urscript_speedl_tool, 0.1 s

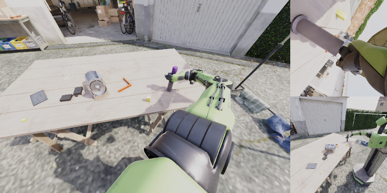R 185 492 650, -55 18 82, -81 12 -57, 0, tips 19 61 119, 15 66 125, 6 42 74, -9 34 64. Base. Head -48 50. Camera 622, 0 77 64, 100 0 0

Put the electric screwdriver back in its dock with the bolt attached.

speedl(in_tool([0.005, -0.001, 0.002, 0.00, 0.00, 0.00]), a=5)
rq_move(255)
set_thumb([0.000, 0.000, 0.000])
set_index([0.000, 0.000, 0.000])
set_middle([0.000, 0.000, 0.000])
set_ring([0.000, 0.000, 0.000])
set_base([0.000, 0.000, 0.00])
set_head([0.00, 0.00])
